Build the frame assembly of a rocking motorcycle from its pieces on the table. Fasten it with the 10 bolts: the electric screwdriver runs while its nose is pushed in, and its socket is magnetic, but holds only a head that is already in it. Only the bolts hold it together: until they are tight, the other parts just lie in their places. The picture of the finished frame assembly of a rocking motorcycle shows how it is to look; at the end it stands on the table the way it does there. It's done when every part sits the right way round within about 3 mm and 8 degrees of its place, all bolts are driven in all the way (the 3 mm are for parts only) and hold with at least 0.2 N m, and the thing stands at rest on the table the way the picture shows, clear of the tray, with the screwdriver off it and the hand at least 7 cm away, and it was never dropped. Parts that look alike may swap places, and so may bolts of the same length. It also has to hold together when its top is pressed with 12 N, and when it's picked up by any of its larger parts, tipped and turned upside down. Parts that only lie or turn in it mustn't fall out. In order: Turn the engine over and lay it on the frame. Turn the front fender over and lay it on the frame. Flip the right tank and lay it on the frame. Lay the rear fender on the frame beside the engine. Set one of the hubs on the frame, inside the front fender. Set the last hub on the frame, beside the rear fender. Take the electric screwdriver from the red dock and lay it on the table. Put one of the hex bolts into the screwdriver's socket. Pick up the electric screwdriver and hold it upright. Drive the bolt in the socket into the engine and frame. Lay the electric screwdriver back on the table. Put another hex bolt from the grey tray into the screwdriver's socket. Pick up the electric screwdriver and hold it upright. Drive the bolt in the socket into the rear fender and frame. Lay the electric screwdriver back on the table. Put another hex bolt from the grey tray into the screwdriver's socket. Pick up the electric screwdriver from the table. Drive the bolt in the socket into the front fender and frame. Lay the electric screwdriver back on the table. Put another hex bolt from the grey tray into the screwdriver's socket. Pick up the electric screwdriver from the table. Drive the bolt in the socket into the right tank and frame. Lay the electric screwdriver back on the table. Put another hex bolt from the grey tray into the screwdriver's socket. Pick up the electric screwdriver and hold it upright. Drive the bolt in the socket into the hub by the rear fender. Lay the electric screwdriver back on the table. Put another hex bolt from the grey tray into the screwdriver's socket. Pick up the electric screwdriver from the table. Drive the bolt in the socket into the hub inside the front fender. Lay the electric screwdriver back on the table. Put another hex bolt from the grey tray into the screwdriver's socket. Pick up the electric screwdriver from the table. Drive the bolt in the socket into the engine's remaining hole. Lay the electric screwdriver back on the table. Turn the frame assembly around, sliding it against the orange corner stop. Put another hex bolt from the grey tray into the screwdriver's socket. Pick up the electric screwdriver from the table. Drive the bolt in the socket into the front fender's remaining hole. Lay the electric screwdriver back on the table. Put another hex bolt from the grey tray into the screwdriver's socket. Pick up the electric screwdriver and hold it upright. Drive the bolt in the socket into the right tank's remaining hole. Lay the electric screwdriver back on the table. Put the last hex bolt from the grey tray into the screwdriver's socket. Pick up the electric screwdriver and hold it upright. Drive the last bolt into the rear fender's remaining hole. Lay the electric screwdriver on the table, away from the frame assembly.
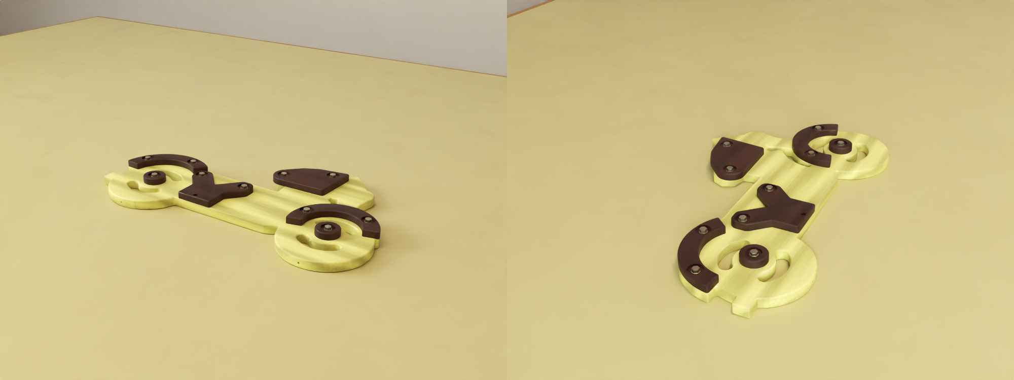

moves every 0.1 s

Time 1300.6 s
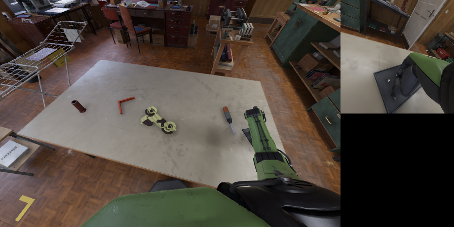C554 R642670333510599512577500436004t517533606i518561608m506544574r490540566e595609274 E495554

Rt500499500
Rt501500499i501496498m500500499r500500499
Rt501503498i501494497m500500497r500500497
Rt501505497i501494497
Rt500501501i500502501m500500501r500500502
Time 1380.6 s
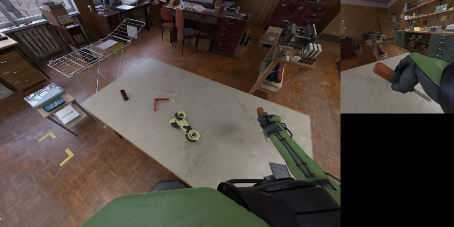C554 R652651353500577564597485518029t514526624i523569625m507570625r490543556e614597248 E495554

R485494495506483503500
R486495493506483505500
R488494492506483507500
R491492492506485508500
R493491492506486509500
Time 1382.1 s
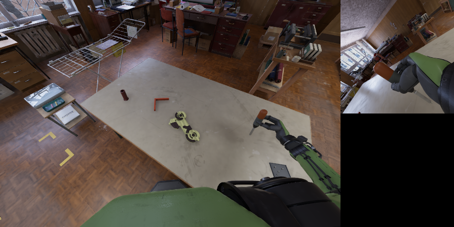C554 R635638341425520563565505576028t515526624i523569625m506569625r490543556e618592243 E495554

R475501479508489513500
R475503476507490513500
R476512475505493512500
R479520477503497510500
R485521483501500506500
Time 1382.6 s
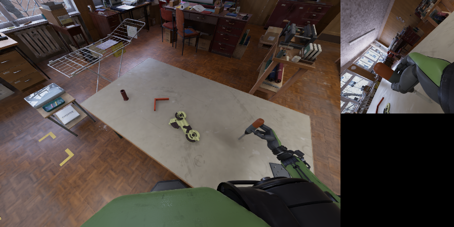C554 R623643329415497553552510585028t515526624i523569625m506569625r490543556e612601241 E495554

R491517490501502503500t503528491
R495509496
hold
hold
hold
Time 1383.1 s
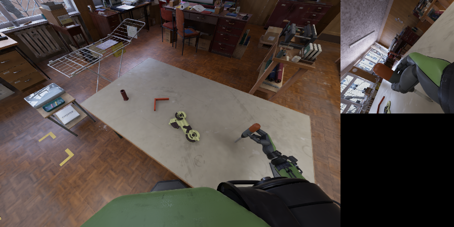C554 R621648326416494554554511584028t514526624i523569625m506569625r490543556e609604240 E495554

hold
R500499500t505528490
hold
hold
hold
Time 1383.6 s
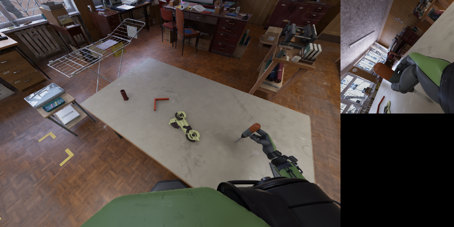C554 R621647326416494554554511584028t515526624i523569625m506569625r490543556e609604240 E495554

hold
hold
hold
hold
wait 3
Rm499485493
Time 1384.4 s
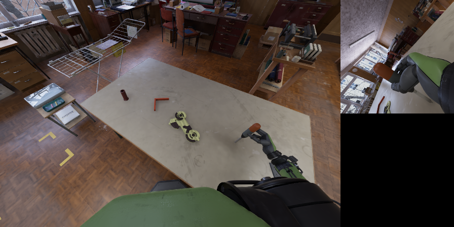C554 R621647326416494554554511584028t515526624i523569625m506569625r490543556e609604240 E495554

hold
hold
Rm500486494
Rt503528490
hold
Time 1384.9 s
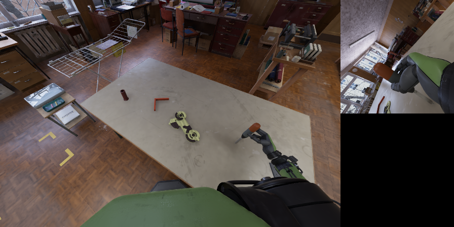C554 R621647326416494554554511584028t515525624i523569625m506568624r490543556e609604240 E495554

hold
hold
hold
hold
hold
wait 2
